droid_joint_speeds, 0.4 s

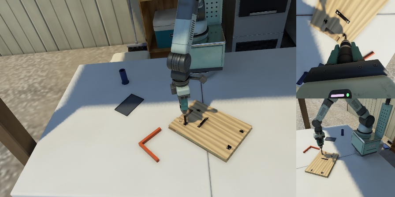R joints -4 40 -16 108 19 34 55, 460 -92 922, 0 2 -100, 99 17 0, 36. Camera 1205 -51 1654, -72 -19 -67, -10 98 -16

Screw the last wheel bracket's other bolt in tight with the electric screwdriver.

[-0.01, 0.01, 0.00, 0.00, 0.00, 0.00, 0.01, 1.00]
